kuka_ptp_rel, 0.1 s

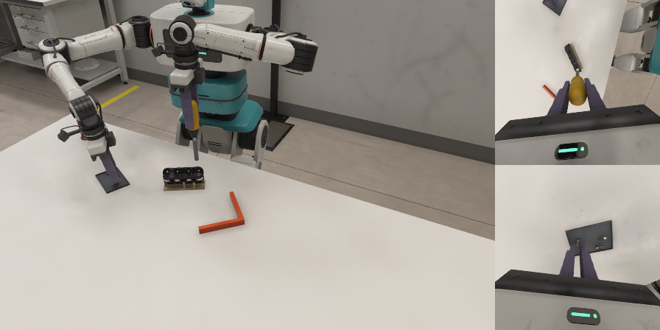R joints 90 37 -103 92 -83 74 111, 475 -158 35, -8 11 -99, -85 -52 1, 12. L joints 104 31 -81 105 -74 102 -9, 403 102 244, 0 -1 -100, -100 -7 0, 36. Torso joints 300. Base. Camera 1291 561 799, -77 -25 -59, -30 95 -2

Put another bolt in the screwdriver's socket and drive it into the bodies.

R: PTP_REL {A1 -0.21, A2 -0.13, A3 -0.23, A4 -0.11, A5 -0.16, A6 -0.36, A7 0.02}
L: PTP_REL {A1 -0.21, A2 0.11, A3 -0.17, A4 0.26, A5 -0.24, A6 -0.26, A7 0.05}
L: GRIP(0.0)
SET_torso({t1 2.5})
